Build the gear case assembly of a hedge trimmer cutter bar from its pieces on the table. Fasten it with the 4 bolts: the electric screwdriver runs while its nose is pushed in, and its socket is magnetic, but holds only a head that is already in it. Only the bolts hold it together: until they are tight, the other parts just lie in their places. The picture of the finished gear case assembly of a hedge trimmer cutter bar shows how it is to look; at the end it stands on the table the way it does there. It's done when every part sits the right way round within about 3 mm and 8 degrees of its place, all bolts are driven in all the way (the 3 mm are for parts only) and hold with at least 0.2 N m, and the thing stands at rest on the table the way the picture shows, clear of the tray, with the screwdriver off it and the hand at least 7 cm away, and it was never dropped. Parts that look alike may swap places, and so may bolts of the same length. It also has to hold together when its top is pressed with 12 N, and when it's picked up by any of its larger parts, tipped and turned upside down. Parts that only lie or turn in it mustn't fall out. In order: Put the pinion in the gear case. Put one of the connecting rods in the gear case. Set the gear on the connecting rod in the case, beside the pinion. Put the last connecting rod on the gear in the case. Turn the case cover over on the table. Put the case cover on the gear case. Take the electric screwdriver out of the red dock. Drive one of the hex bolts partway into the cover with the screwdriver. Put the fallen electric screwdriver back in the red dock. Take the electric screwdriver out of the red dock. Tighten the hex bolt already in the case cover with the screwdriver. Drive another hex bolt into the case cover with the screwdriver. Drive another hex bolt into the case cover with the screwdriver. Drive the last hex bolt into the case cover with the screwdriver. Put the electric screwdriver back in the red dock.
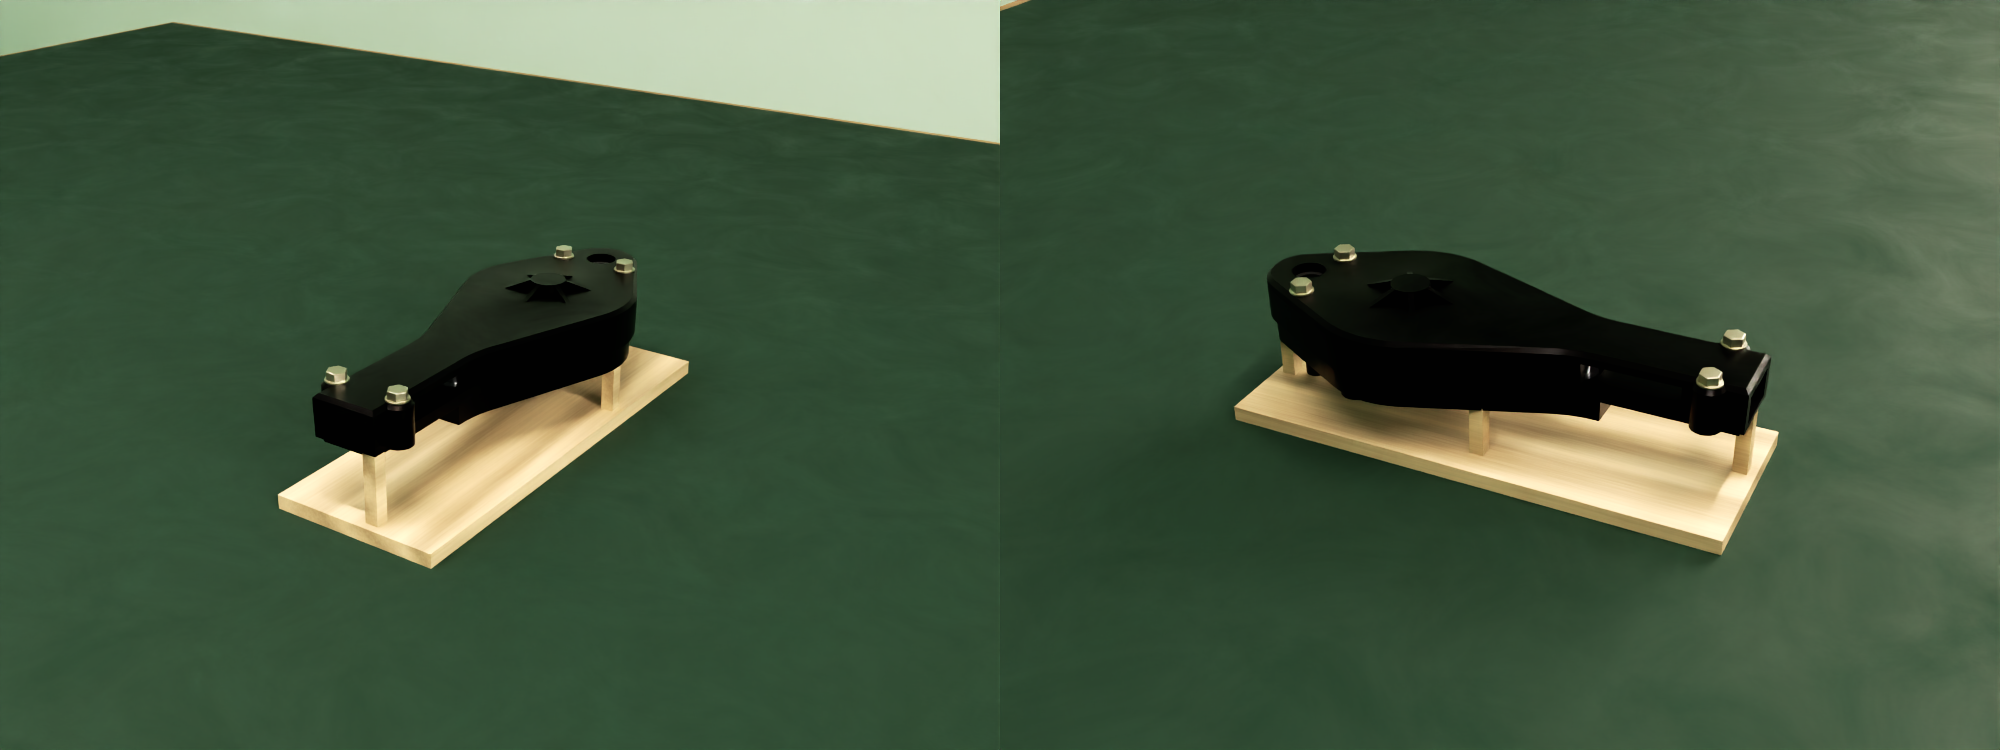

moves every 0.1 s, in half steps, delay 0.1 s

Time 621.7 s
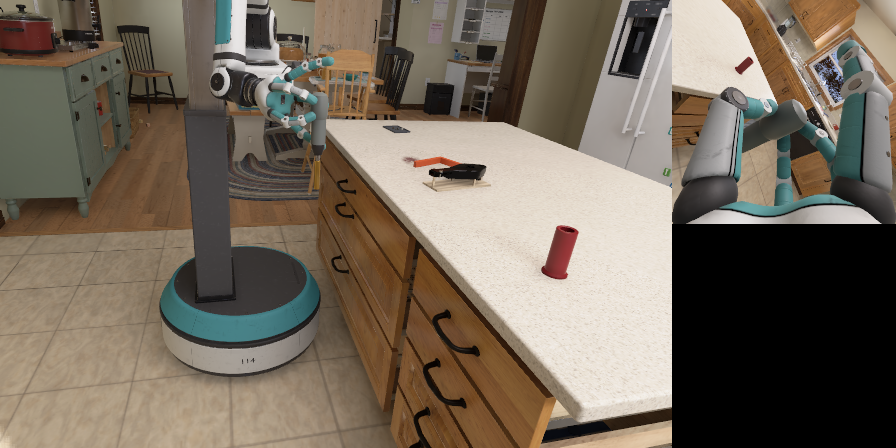C524 R492542488584505446446500416036t500474643i589471645m515520644r485520644l411471645e439446564

hold
Rm500478490
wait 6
R502488502
R502476502
R510468501
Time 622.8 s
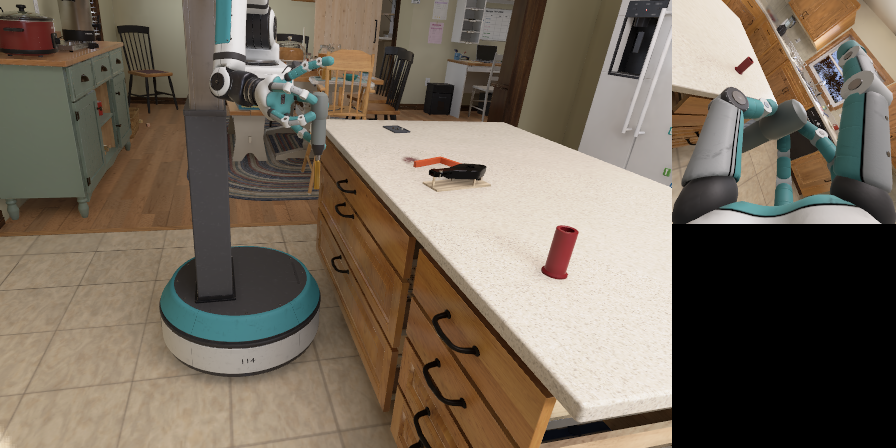C524 R492541488584505446446500416036t500474643i589471645m516520644r485520644l411471645e439445565

R522466499500498500500
R548476497500496500500
R572492496500496502500
R586500495500494502500
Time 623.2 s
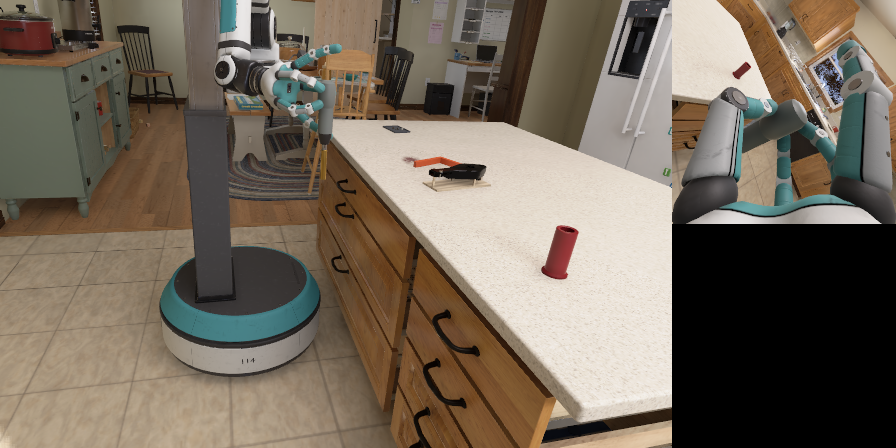C524 R500536487585505448448500415036t500474643i589471645m516520644r485520644l411471645e444443568

R588500495500494502500
R590496495500494500500
R592494495500494500500
R588494491500494502500
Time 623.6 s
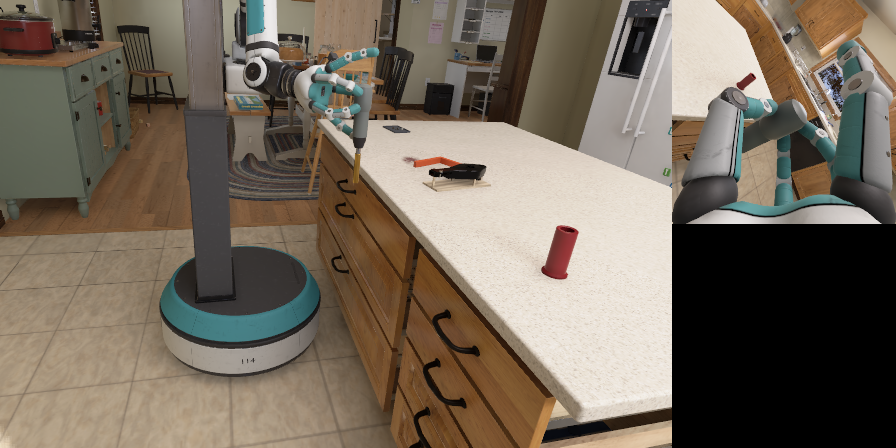C524 R520536486588506452452500412036t500474643i589471645m516520644r485520644l411471645e454445567

R584490489500492502500
R584490489500492500500
R584496491500494500500
R586498493500494500500
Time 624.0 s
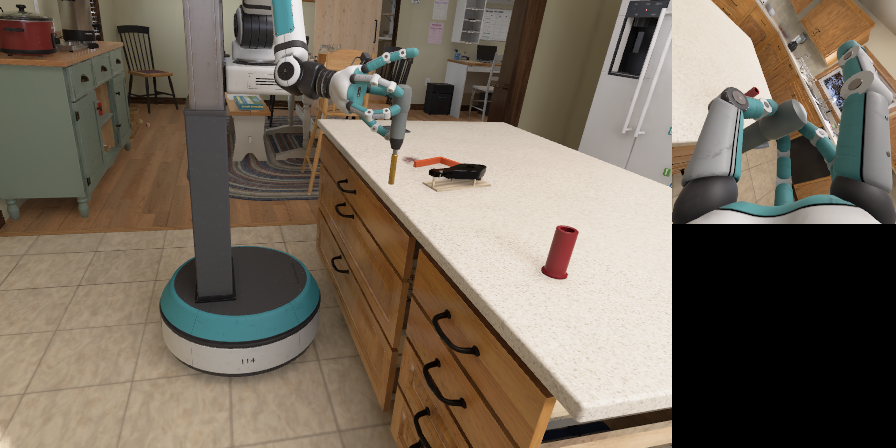C524 R539535483590507457457500410036t500474643i589471645m516520644r485520644l411471645e462449566

R588498495500494500500
R588498495500494500500r502480490
R586496493500494500500
R584494493500494500500
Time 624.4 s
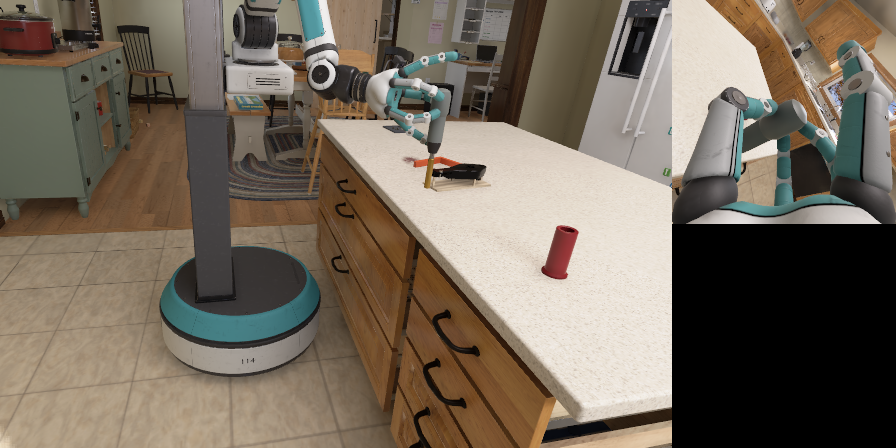C524 R558536481592507461461500408036t500474643i589471645m516520644r485520644l411471645e471455565

R584494493500494500500
R582496493500494500500
R582496493500494500500
R584494493500494500500
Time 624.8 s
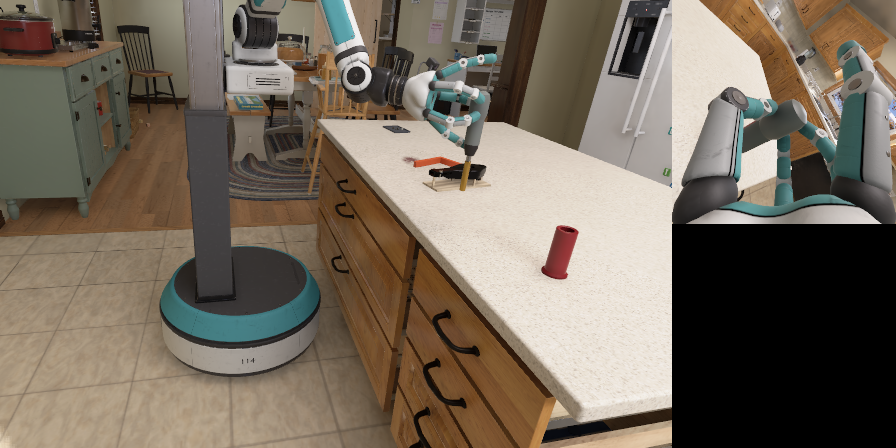C524 R577535480594507466466500406036t500474643i589471645m516520644r485520644l411471645e479462564

R586490493500494498500
R582492493500494498500
R574494494498494500500
R552496495498496500500
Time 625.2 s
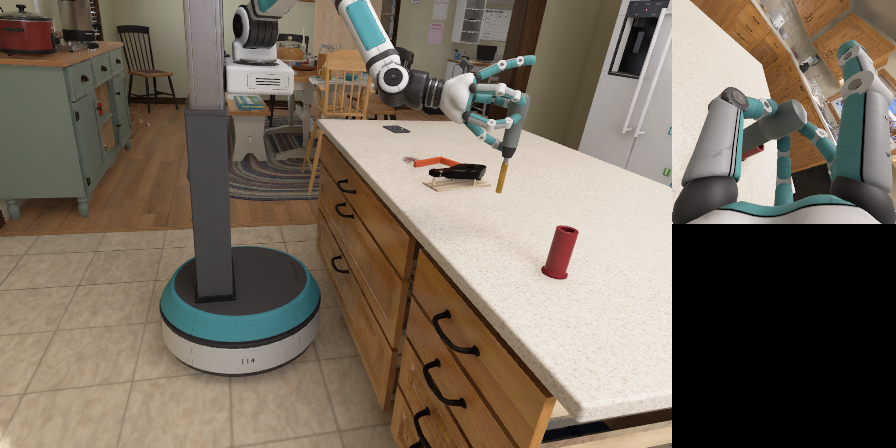C524 R596535478595507471470501404035t500474643i589471645m516520644r485520644l411471645e487472563

R532496496
R512496497
hold
R496494502
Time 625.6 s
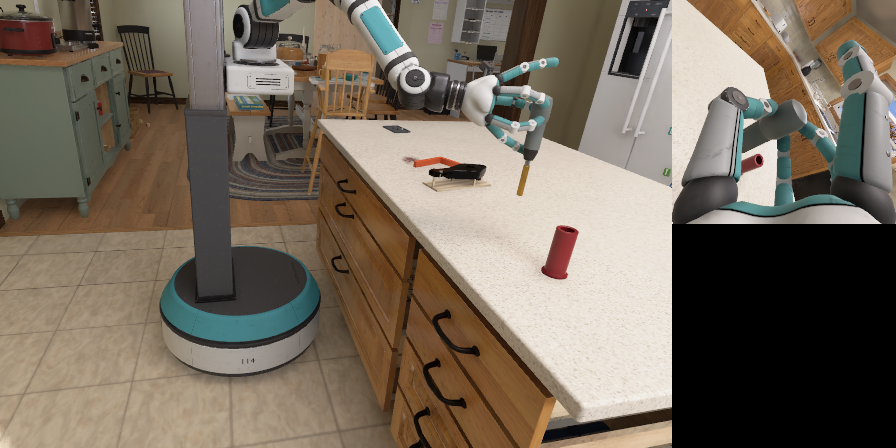C524 R603535477596507472472500404035t500474643i589471645m516520644r485520644l411471645e489475562

hold
hold
hold
B500498500
B500489500
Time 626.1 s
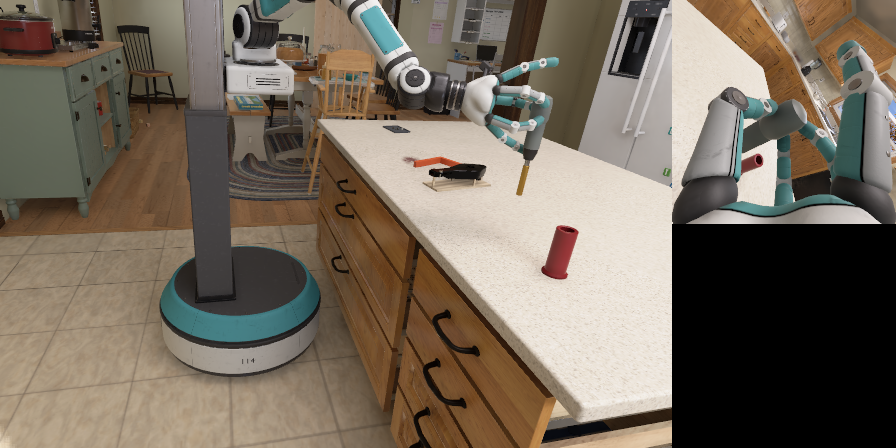C524 R603535477596507472471500404035t500474643i589471645m516520644r485520644l411471645e489475562

B500476499
Rt500526483m499478490 B501463499
B501453499
Rt500527483 B501448499
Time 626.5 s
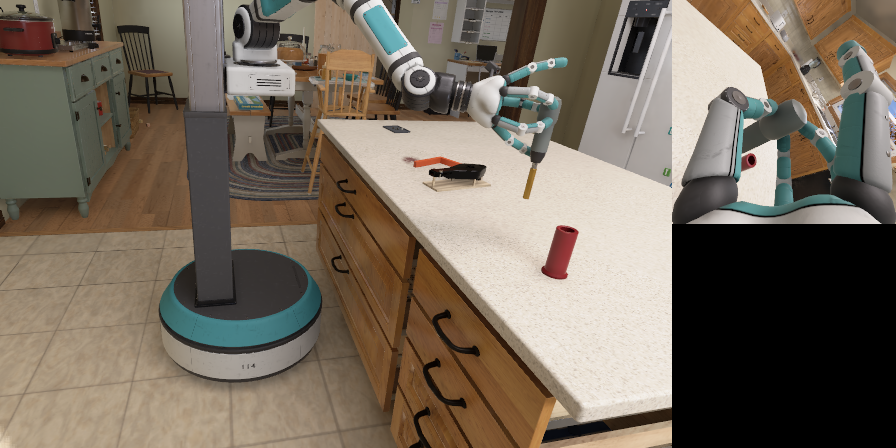C524 R606535466596507471471500404035t500474643i589471645m516520644r485520644l411471645e493475548

B501448498
R498494502500498498500 B501453498
B501461499
R496492506500500500500r501480491 B500472500
